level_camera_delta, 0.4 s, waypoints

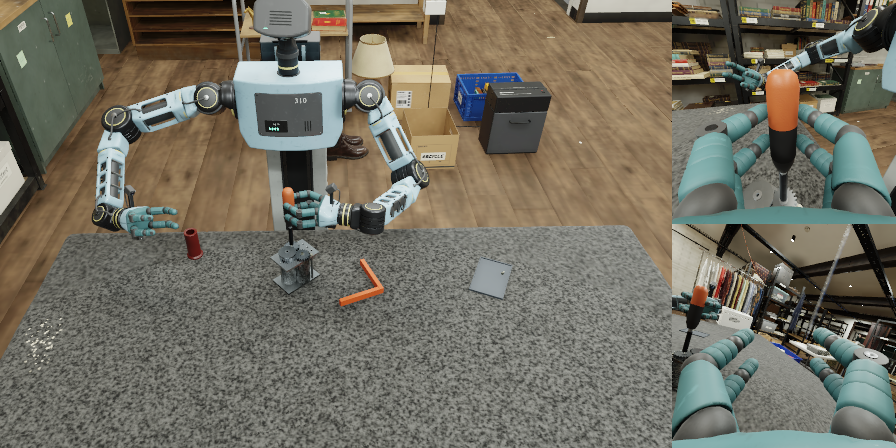R -446 885 1087, 83 -30 -46, -55 -36 -76, 59, tips 19 -38 131, 19 37 131, -19 37 131, -19 -37 130. L -124 899 1168, -97 0 24, 24 1 97, 24, tips 19 19 131, 19 -21 130, -19 -21 131, -19 19 130. Base. Camera 1146, 0 63 77, 100 0 0

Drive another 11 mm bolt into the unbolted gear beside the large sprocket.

R500500499500500500501t500500500i500500500m500500500r500500500 L499505499500500499485t500476489i499536481m499537479r499464479
